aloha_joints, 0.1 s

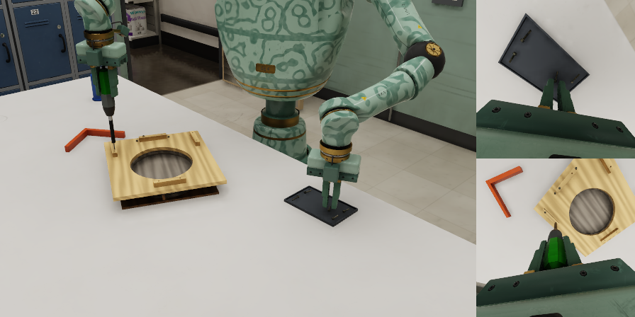R joints 78 51 -78 94 114 -109 69, 493 -294 985, -1 0 -100, -15 99 0, 30. L joints 44 40 -59 81 83 -94 67, 468 287 790, 0 0 -100, -9 100 0, 9. Torso joints 381. Base. Camera 1433 482 1402, -81 -36 -46, -40 91 0
[0.770, 0.704, -1.036, 1.421, 1.441, -1.639, 1.176, 0.09, 1.362, 0.890, -1.365, 1.649, 1.998, -1.907, 1.207, 0.27, 0.381, 0.000, 0.000, 0.000]

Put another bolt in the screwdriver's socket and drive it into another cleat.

[0.758, 0.714, -1.038, 1.444, 1.436, -1.636, 1.198, 0.09, 1.364, 0.886, -1.365, 1.644, 1.999, -1.909, 1.206, 0.14, 0.381, 0.000, 0.000, 0.000]
